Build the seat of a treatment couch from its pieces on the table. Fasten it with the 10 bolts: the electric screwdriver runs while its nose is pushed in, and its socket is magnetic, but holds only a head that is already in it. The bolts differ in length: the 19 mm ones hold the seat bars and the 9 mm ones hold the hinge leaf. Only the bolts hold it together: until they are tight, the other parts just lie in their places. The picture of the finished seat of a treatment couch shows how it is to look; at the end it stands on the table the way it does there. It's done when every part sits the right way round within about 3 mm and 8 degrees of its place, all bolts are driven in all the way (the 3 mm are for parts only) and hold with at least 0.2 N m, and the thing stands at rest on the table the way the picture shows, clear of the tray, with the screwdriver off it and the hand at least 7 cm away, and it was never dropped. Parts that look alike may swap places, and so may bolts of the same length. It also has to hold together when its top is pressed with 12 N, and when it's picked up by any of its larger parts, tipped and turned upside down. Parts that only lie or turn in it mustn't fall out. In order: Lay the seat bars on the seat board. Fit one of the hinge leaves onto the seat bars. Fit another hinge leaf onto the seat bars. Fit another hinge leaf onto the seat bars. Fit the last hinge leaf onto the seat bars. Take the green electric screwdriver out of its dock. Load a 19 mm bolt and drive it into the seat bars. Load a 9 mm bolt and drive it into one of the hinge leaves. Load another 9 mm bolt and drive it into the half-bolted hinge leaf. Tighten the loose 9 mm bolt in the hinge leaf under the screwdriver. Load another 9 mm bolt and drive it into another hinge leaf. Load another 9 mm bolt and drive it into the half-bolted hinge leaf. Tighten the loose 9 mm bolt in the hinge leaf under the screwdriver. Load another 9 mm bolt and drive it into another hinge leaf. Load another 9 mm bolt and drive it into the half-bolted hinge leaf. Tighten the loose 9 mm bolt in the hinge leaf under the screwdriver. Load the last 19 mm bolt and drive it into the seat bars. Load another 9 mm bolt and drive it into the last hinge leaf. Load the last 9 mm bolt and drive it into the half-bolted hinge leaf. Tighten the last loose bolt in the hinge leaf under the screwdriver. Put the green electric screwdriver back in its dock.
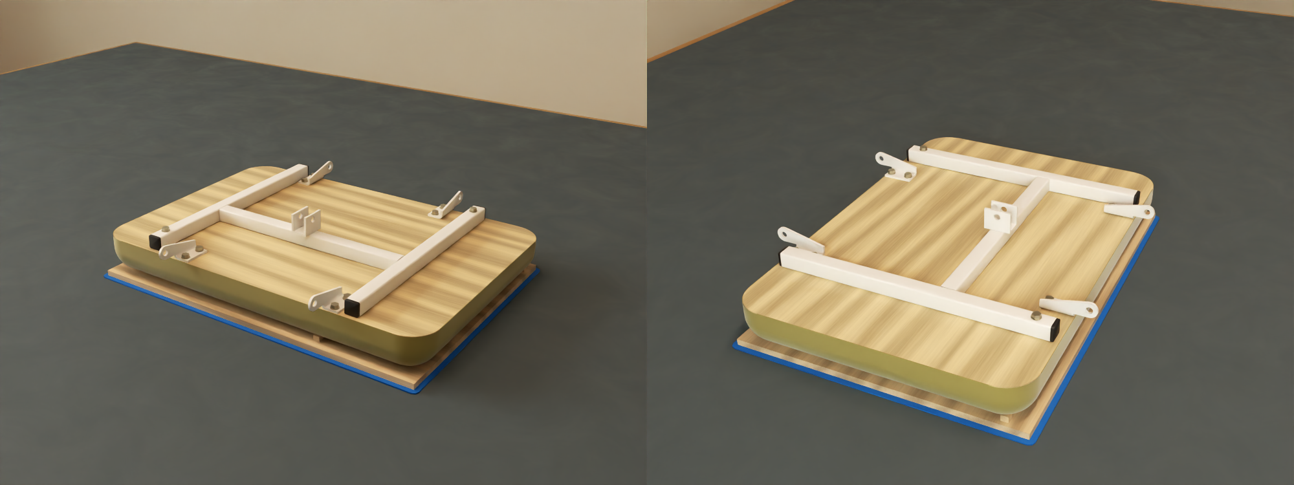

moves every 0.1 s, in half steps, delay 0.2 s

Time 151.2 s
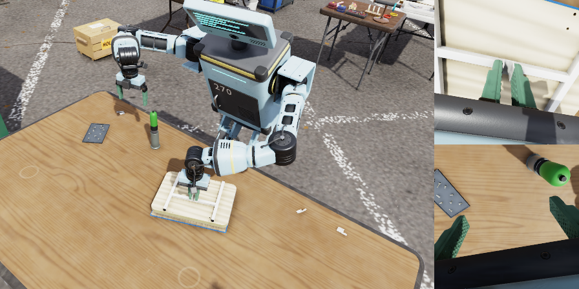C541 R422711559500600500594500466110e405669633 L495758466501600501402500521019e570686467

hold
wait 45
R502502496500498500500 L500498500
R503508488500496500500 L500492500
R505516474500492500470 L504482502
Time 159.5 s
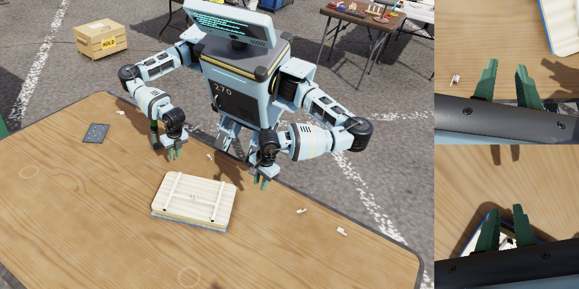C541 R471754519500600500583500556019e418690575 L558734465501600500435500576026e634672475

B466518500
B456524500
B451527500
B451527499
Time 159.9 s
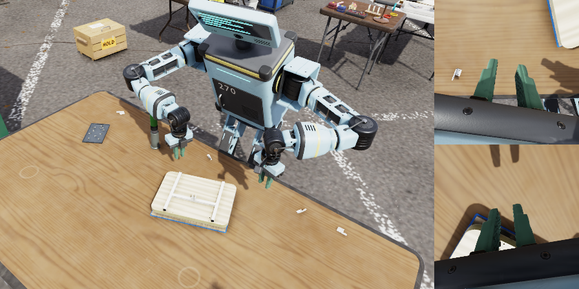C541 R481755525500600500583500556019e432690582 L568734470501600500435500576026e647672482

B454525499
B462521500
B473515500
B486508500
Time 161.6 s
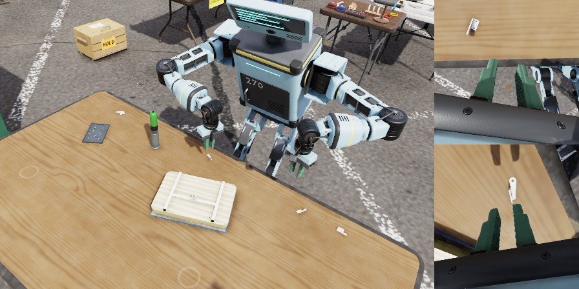C541 R509754538500600500583500556019e456690594 L595734484501600500435500576026e671672493

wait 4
R500502500
R502504501
R503510503
R501518503
R500524500
R500526500
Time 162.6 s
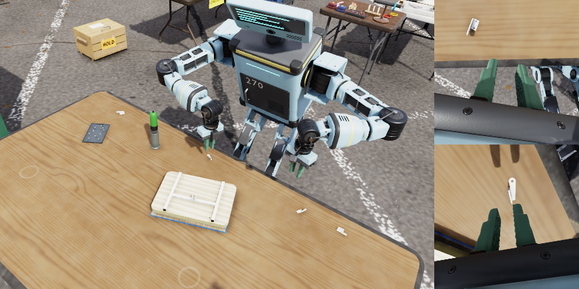C541 R509756539500600500583500556019e456692594 L595734484501600500435500576026e671672493

R500522500
R501514498
R503508499
hold
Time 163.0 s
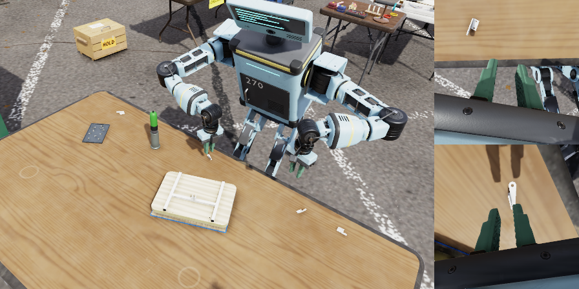C541 R509761538500600500583500556019e457694594 L595734484501600500435500576026e671672493

hold
hold
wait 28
R500502500500500500503
R502508501
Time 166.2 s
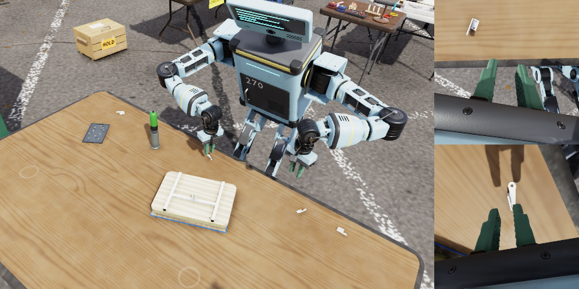C541 R509762538500600500583500556019e457694594 L595734484501600500435500576026e671672493

R504516500500500500492
R504524502
R503530503500500500492
R504528502
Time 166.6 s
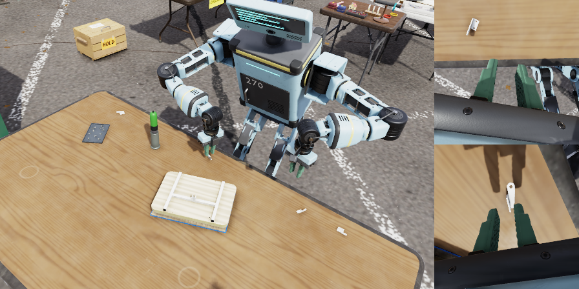C541 R510765539500600500583500556014e458696594 L595734484501600500435500576026e671672493

R503524499
R501516498
R500508500
hold
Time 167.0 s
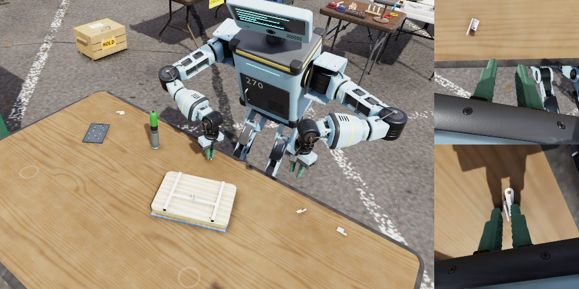C541 R510770539500600500583500556013e459699594 L595734484501600500435500576026e671672493

hold
R500500500500500500487
hold
hold
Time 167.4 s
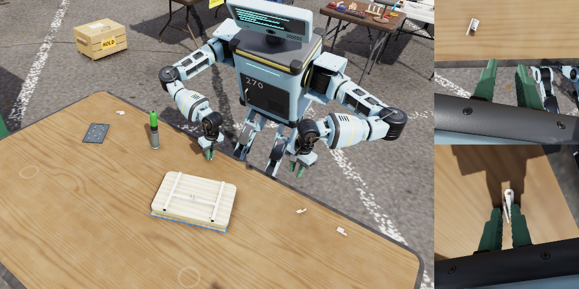C541 R510771539500600500583500556013e459699594 L595734484501600500435500576026e671672493

hold
hold
hold
hold
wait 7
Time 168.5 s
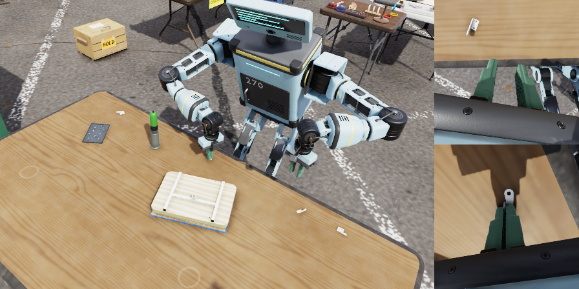C541 R510771539500600500583500556002e459699594 L595734484501600500435500576026e671672493

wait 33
R500496500 L497500503501506503500
R500490500 L490500507502514505503
R501476498498502499500 L479500513502528510500
R503462497498506499500 L466502518503544517492
R505448489495516496500e491476500 L454500523504560521500
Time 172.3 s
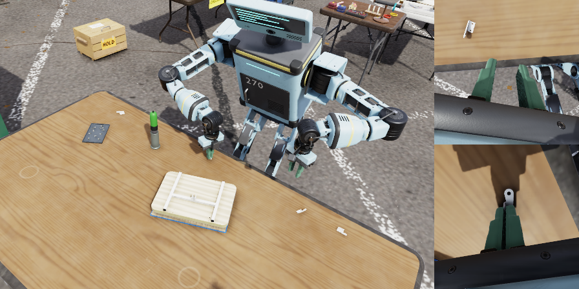C541 R510768539500600500583500556002e458698594 L593734485497600502445497583029e671673493

R508442482491528491500 L450500528504568526493
R510444474486540487500 L449498530500572530500
R510452467482552481500 L448496529496572533500
R512456464480558476500 L449496530493570534500
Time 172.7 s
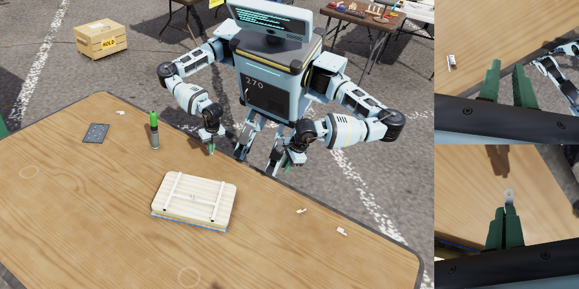C541 R512756535505600492593498538002e456694595 L582734491480598509493489599018e670674493

R513458462481562474500e492506518 L448496529491570535500e495504498
R515454461483562470500 L449498530486568537500
R513448460484562467500 L450498528482566540500
R514450464488554468500 L449500530480566539500
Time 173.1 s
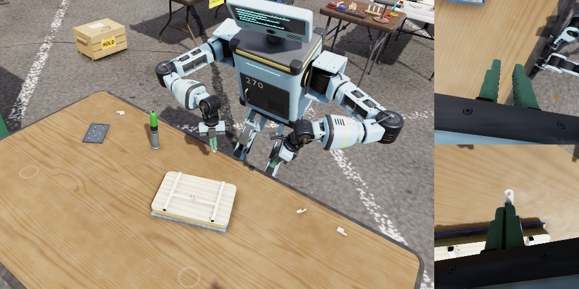C541 R515746526517595474598481494002e455696599 L571733497462591518546502589018e668676492

R511456470489544471500 L448498529477564542500
R508466477492534479500 L446496528474560543500
R507478485496522485500 L448494527471558544500e485516493
R506488492497510492500e498498499 L448496527468556547500
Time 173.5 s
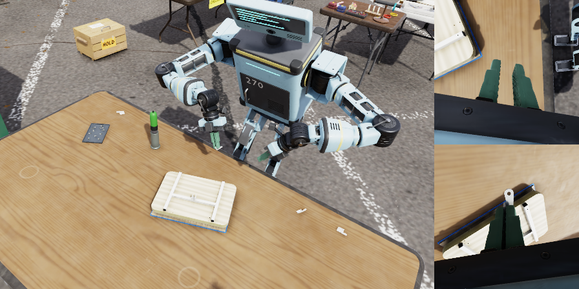C541 R517737520524589460586461466002e455698601 L561733503447581525574530560018e667679491

L448498527465554548500
L448494527463552549500
L449494525462548551500
L449494525460544550500
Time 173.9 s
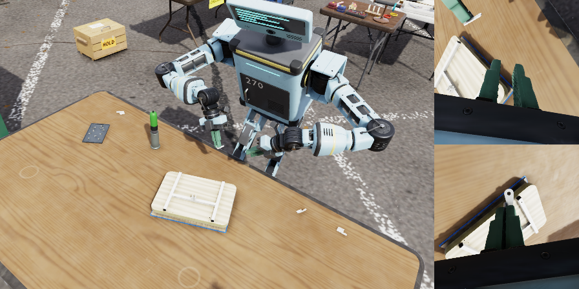C541 R518735519525587457581457460002e454698601 L548732510432565533571570509018e662685490

L448496527458540549500
L450498528463532545500e470534498
L455504526471524535500
L463510525480516524500
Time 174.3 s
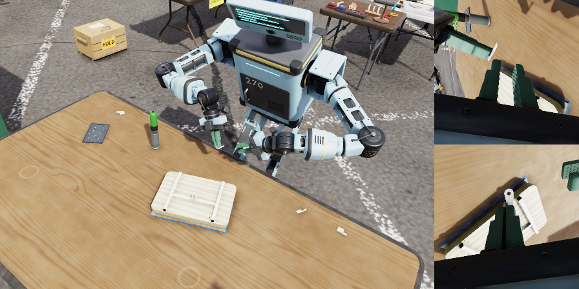C541 R518735519525587457581457460002e454698601 L537731515422551538542586472018e657692489

L468512518490508513500
L477510512496502505500
L487506510
L493504506
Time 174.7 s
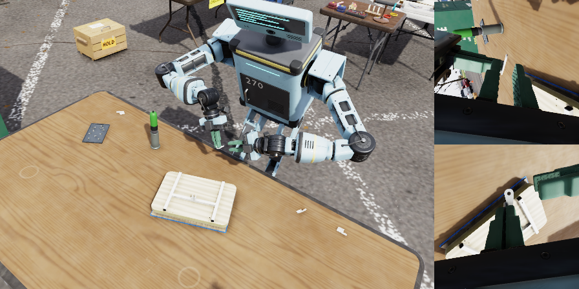C541 R518735519525587457581457460002e454698601 L529733519419543540525587457018e649699489

hold
hold
hold
hold
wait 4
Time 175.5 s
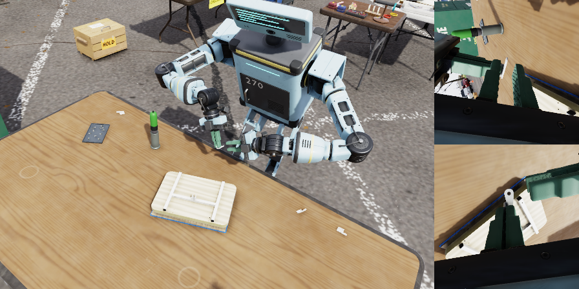C541 R518735519525587457581457460002e454698601 L528734520419544540526587457018e648699489

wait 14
L500500500500500500503
L497502501
L494504504500500500491
L487508505
L479510508500500500491
L478510510
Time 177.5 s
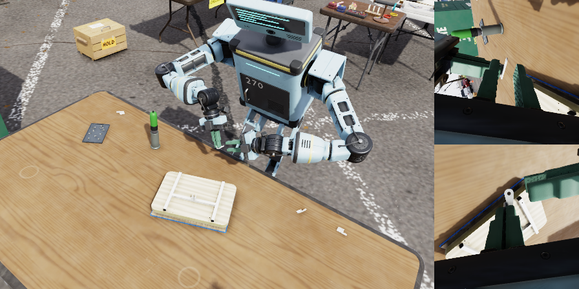C541 R518735519525587457581457460002e454698601 L527734521419544540526587457020e648699489

L483508510
L488508508
L491506505e488498497
L495504502
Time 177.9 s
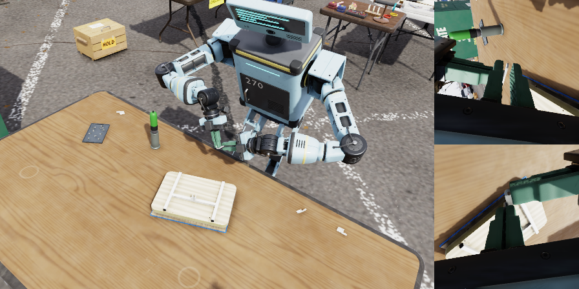C541 R518735519525587457581457460002e454698601 L523736523419544540526587457011e642701488

hold
hold
L500500500500500500489
hold
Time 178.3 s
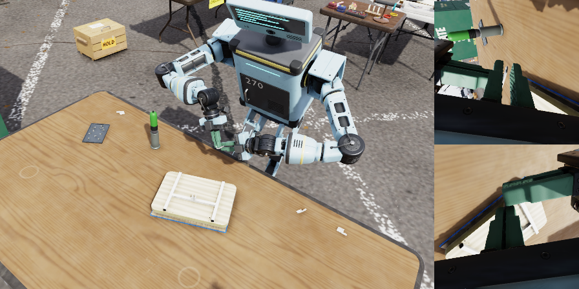C541 R518735519525587457581457460002e454698601 L522737523419544540526587457011e641701488

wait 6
L500500500500500500500
hold
hold
hold
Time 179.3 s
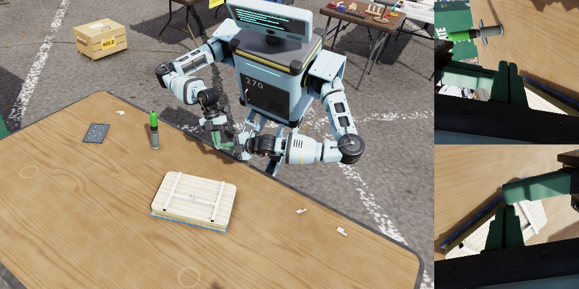C541 R518735519525587457581457460002e454698600 L522737523419544540525586457001e641701488

R500500500500500500515
R500500500500500500508
hold
hold
hold
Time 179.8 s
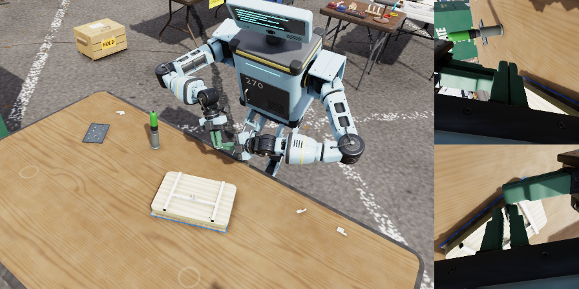C541 R518735519525587457581457460009e454698600 L522737523419544540525587457001e641701488

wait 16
R499496502 L501504498
R496490505 L502508495499500497500
R491478511 L504516486499498488500
R487468518500500500503 L503524479497494477500
R483466528502500501500 L501530474496490461500
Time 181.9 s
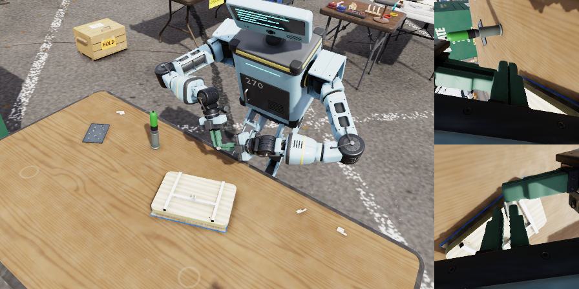C541 R517733520525587457581457460009e453697602 L522738522420545539527586457001e641701488

R477468538505498504504 L497532468494484445500
R465482554510496507500 L495528463490478434500
R454500569515494511504 L496524461486474428500e401440486
R444512580519494515500 L496522459484472427500
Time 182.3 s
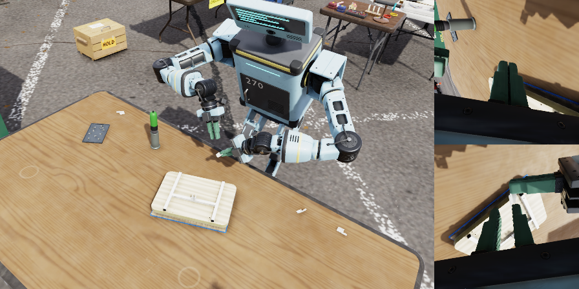C541 R513726527524588459582459460016e449693608 L522745516436571530558570458001e629693484

R441516588521492516500 L498520460481470430500
R441516588522492514500e480476564 L500522465479472438500
R441514588522492514500 L500524471481476450500
R440516585524490515500 L500528480487484466500
